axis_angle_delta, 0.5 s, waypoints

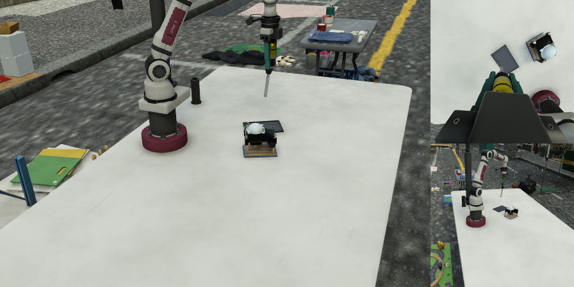R 325 256 1017, 3 -1 -100, -19 -98 0, 31. Camera 815 -1242 1535, -39 79 -47, 91 42 -4

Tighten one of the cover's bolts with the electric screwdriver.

position: 6.0 -10.3 -0.1; rotation: 0.02 -0.31 0.95 16.8; gripper: 0.0
